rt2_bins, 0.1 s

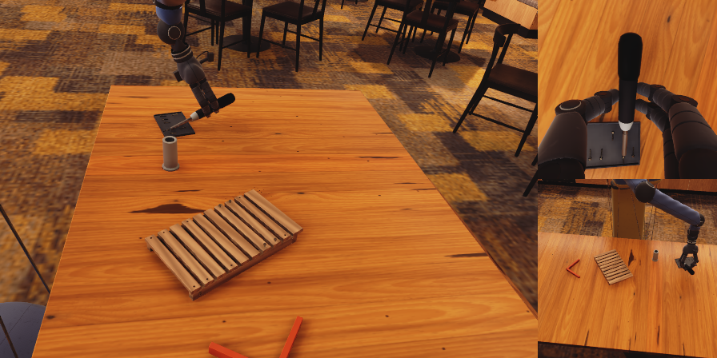R 791 185 68, 39 -14 -91, -11 -99 10, 23, tips 0 -23 176, 15 22 178, -15 22 177. Base. Camera 274 -962 708, 46 67 -58, 86 -50 10

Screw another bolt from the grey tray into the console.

0 127 128 128 128 128 128 241 128 128 128 128 128 128 128 128 128 128 128 128
